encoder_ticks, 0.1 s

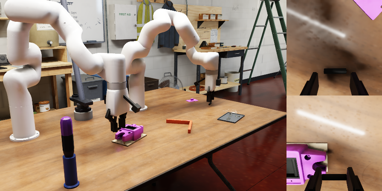R joints 36 9 -2 129 0 42 18, 438 -68 99, 0 0 -100, 29 -96 0, 42. L joints -4 30 -56 126 38 42 117, 302 732 48, 0 0 -100, -39 92 0, 53. Camera 1303 -649 472, -75 62 -24, 64 77 -2
2462,2151,2029,3516,2053,2527,2250,42,2003,2391,1413,3484,2482,2531,3383,53

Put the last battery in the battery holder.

2498,2152,2021,3502,2056,2539,2538,32,2003,2391,1413,3484,2481,2531,3383,53
